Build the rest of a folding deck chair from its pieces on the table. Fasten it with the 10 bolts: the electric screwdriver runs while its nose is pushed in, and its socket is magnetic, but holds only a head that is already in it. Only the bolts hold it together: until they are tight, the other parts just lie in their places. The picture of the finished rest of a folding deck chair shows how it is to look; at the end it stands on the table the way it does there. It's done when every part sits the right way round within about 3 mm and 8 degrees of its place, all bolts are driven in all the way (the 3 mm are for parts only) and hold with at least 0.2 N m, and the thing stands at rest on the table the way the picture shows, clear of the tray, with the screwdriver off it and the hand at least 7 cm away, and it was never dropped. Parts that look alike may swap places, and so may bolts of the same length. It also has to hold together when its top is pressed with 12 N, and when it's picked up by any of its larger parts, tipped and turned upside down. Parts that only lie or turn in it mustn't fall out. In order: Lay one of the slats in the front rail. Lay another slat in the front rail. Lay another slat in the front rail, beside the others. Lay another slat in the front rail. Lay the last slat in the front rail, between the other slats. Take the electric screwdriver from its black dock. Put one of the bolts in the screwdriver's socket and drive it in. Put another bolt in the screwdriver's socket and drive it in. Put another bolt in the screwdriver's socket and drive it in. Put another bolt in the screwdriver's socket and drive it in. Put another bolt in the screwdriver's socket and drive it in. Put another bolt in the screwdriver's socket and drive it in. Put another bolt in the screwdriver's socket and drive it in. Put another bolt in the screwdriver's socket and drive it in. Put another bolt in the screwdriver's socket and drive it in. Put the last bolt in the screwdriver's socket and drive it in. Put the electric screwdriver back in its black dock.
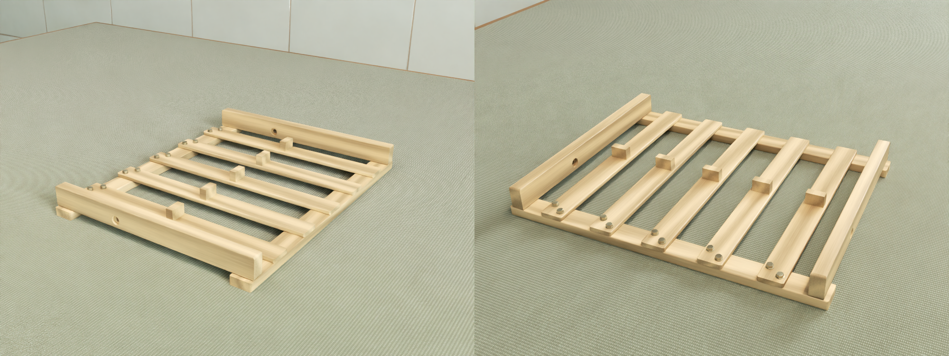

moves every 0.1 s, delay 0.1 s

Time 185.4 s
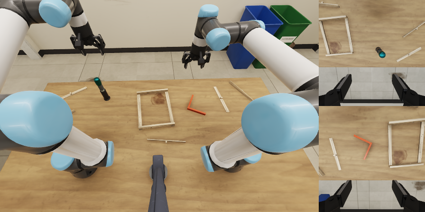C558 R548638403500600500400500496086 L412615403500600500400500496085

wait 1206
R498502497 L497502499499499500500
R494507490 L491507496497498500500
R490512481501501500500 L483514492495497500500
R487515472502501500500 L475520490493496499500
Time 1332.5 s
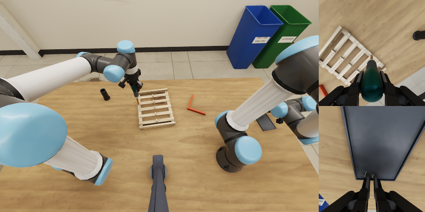C558 R678707372490591539403500475002 L460666387499600500421500561037

L500503500
L500503500
hold
L500503500
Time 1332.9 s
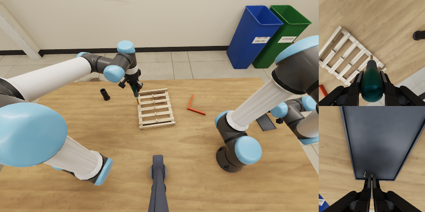C558 R677707372490591539403500475002 L460666387499600500421500561037

hold
L500503500
L500504500
hold
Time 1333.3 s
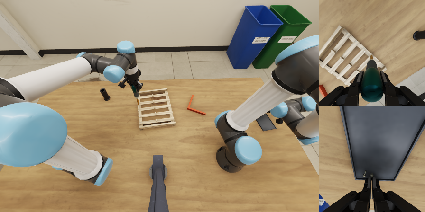C558 R677707372490591539403500475002 L460667387499600500421500561037

hold
hold
hold
hold
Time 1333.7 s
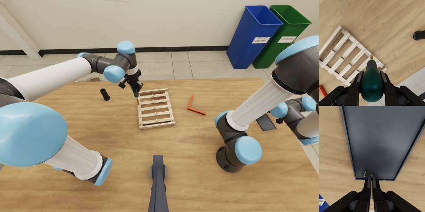C558 R677707372490591539403500475002 L460667387499600500421500561037

hold
L500503500
R500495500
R500486499
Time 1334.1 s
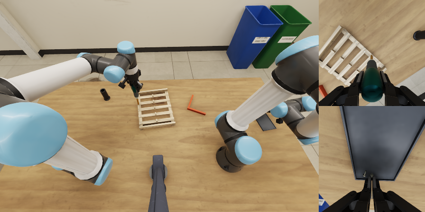C558 R677707372490591539403500475002 L460667387499600500421500561037

R500477499 L500503500
R498473500
R487474501496502499500
R469481502491506498500 L500504500
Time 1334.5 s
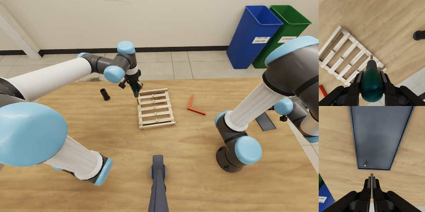C558 R677698372490592539403500476002 L460667387499600500421500561037

R456491502487509498500
R452500501486510498500 L500503500
R450503501485510499500
R449502501485510499500
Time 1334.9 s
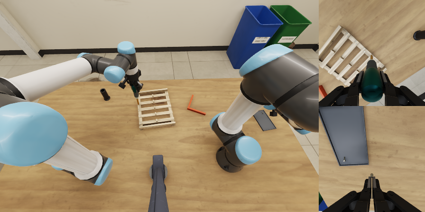C558 R658694372498598522401500489002 L460667386499600500421499561037

R449501501485510500500
R450502500485511501500 L500504500
R451501501485511501500
R450499501485510502500
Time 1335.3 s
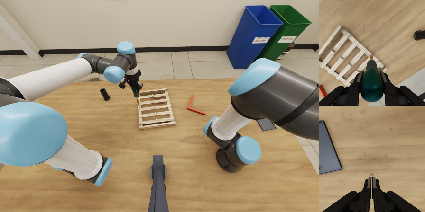C558 R633695372501600497400501507002 L460667386499600500421500561037

R450498501486510503500
R450498501486511504500
R450498501485511505500
R448498501485511505500
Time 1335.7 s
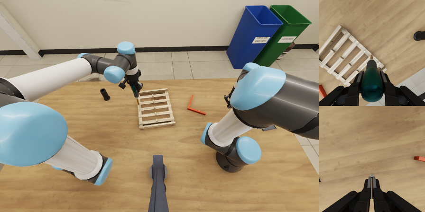C558 R614694372497598479402501520002 L460667386499600500420499560037

R448499502486511506500
R448499503486511507500
R447500503486511507500
R448501503486511507500
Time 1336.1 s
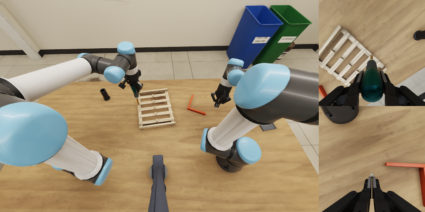C558 R592693373486591460406501535002 L460667386499600500421499561037

R449501503486511508500
R448500503487512509500
R448500503487512510500
R448499503487512510500
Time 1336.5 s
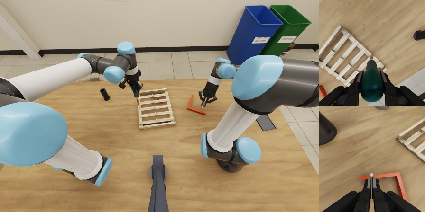C558 R569693374471580447413501549002 L460667386499600500421499561037

R450498503488511510500
R452499503489511510500
R459502502491510509500
R466505501492509508500
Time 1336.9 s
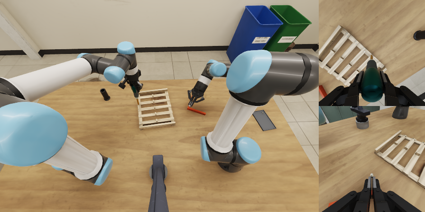C558 R548693374454565440421501562002 L460667386499600500421499561037

R477508502495507507500
R488511502497504504500
R495510502499502502500
R499505502
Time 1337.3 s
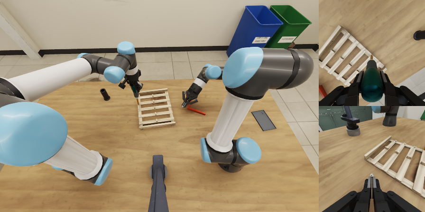C558 R540697375445557439426501567002 L460667386499600500421499561037

hold
hold
hold
hold
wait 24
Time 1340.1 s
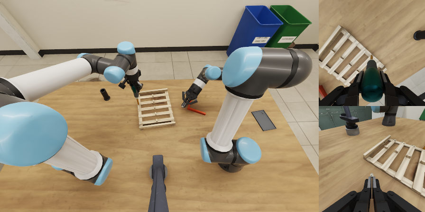C558 R540697375445557440426500568002 L460667386499600500421499561037

hold
hold
hold
hold
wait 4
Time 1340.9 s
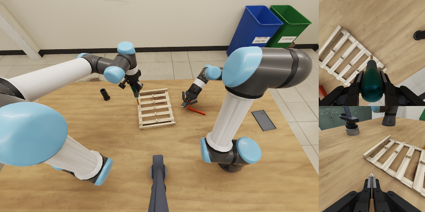C558 R540697375445557440426500568002 L460667386499600500421499561037

hold
hold
hold
hold
hold
hold
L500504500
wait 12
L500503500
L501501501499500501500
L502498503497500502500
L504498508495500503500
L506500511493500504500
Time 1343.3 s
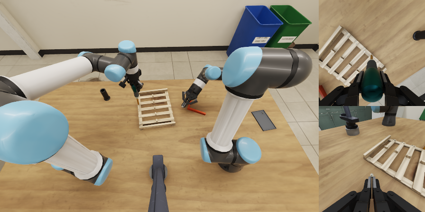C558 R540697375445557440426500568002 L461667387498600498421500561037

L508501514492500505500
L508502514492500505500
L508503515491500505500
L508503515491500505500
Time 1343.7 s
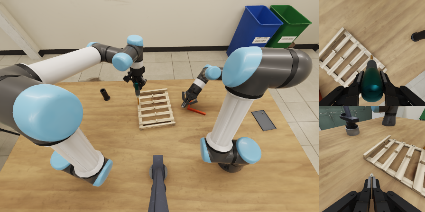C558 R540697375445557440426500568002 L464667393489598483420502561037

L508504514491500505500
L507504513492500504500
L505502510494500503500
L503499506497500502500
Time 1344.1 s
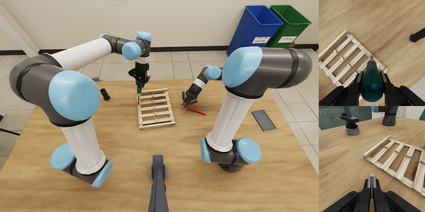C558 R540697375445557440426500568002 L467669398483594471420504560037

L502491503
L502483502
L506478500
L511477497501499499500
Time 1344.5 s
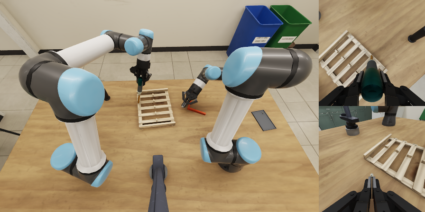C558 R540697375445557440426500568002 L468666400481593469420504560037

L520482494502497498500
L528487491504496498500
L536489486505495498500
L541488484506495497500
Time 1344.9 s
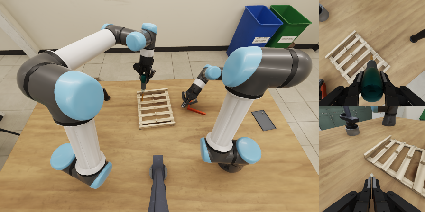C558 R540697375445557440426500568002 L476658398484594471418504557037

L543487482506495496500
L543487483506495496500
L543486483506494497500
L543486483506494497500
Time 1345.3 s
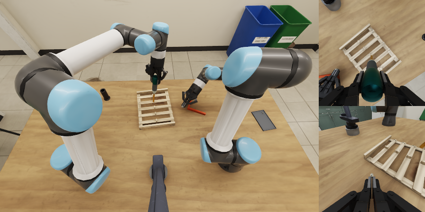C558 R540697375445557440426500568002 L495653390490597479414502551037

L544488482507494497500
L543491483507495497500
L542492483506495497500
L540491484506495497500
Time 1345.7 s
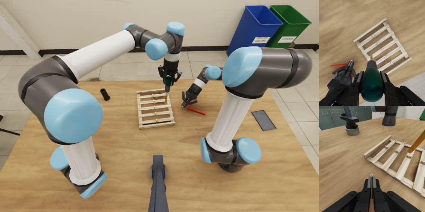C558 R540697375445557440426500568002 L514648383495599489410500544037

L537491486506495498500
L531492489505496498500
L525498491503497498500
L519505493503498499500
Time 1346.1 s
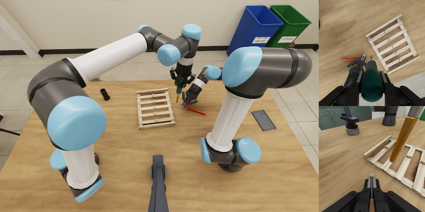C558 R540697375445557440426500568002 L529645377498600497407499537037

L510511496
L504512498
L500508500
hold
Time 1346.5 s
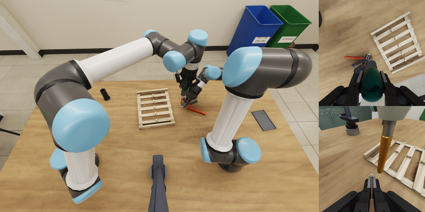C558 R540697375445557440426500568002 L535649375499600500407499536037

L500499500
hold
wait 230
L501499499
L503499497
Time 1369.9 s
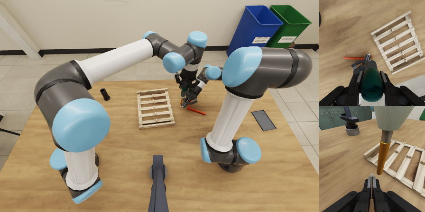C558 R540697375445557440426500568002 L535650375499600500407499536037

L504499496
L504499496
L504499496
L503500497500501500500
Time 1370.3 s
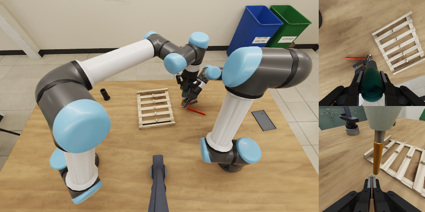C558 R540697375445557440426500568002 L536650373499600500407499536037

L502500498
L501501499
L501501499
L500502499
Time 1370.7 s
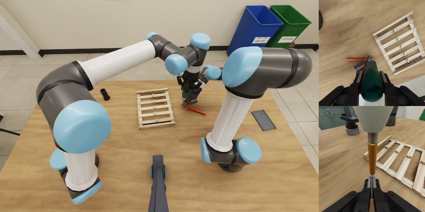C558 R540697375445557440426500568002 L537650372499600500407499536037

L500501499
L500500500
hold
hold
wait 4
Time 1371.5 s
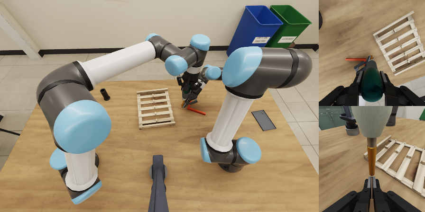C558 R540697375445557440426500568002 L537651372499600500407499536037

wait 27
L500500500
L501501500
L501501500
L500501500
hold
